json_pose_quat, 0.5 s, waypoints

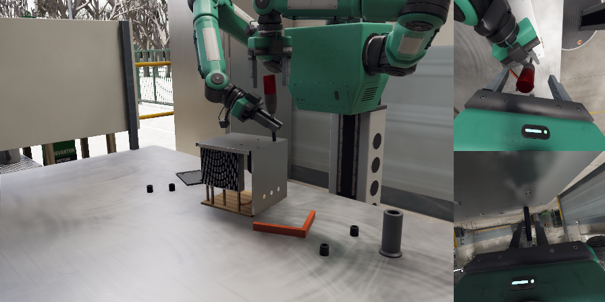R 496 112 232, -36 78 -51, -92 -39 5, 24. L 504 98 353, -1 -1 -100, -94 33 0, 86. Camera 1343 864 438, -64 -73 -24, -75 67 -3
{"right": {"position": [0.496, 0.112, 0.232], "rotation": [0.254, -0.717, 0.491, 0.425], "gripper": 0.024}, "left": {"position": [0.504, 0.098, 0.353], "rotation": [0.004, 0.578, -0.816, 0.001], "gripper": 0.086}}

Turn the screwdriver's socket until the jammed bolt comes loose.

{"right": {"position": [0.498, 0.111, 0.232], "rotation": [0.330, -0.609, 0.617, 0.374]}, "left": {"position": [0.505, 0.098, 0.353]}}
